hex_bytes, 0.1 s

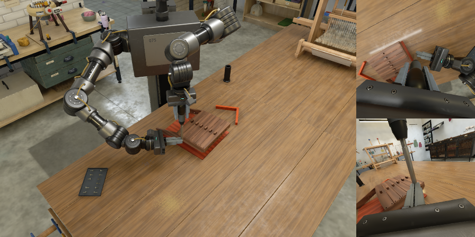R -17 880 846, 98 8 17, 17 0 -98, 1. L -5 732 847, 0 100 0, -99 0 -17, 35. Base. Camera 1008, -2 66 75, 100 3 0

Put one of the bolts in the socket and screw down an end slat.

800800800800800800FFF7FE7FA7D9800800800C6A800800800
